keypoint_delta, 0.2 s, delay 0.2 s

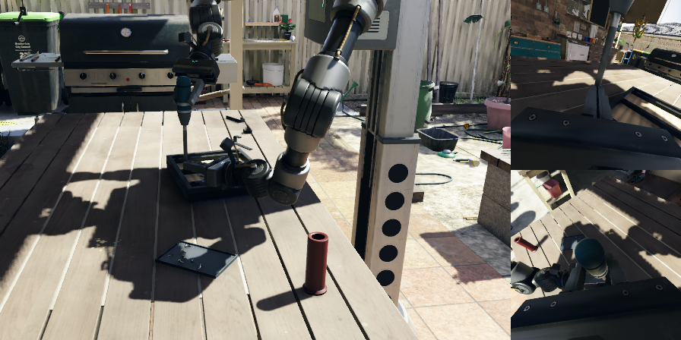R -177 260 1231, -26 63 -73, -94 0 34, 36. L -168 435 1226, -87 2 49, 49 0 87, 1. Base. Camera 543, 1 34 94, 100 -2 0

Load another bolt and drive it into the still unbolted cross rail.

R500496500466500512533500488 L500499500502500504498500496 B500500500
